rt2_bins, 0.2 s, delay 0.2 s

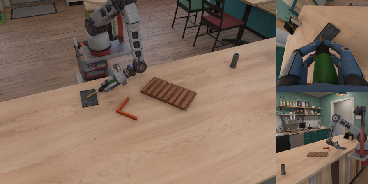R 724 -85 64, -8 -88 -47, -63 41 -66, 6, tips 20 -10 145, 18 13 146, -18 13 145, -18 -11 145. Base. Camera 1757 -284 928, -70 28 -66, 38 93 0

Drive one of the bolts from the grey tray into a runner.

0 128 128 128 128 128 128 255 128 128 128 128 128 128 128 128 128 128 128 128 128 128 128
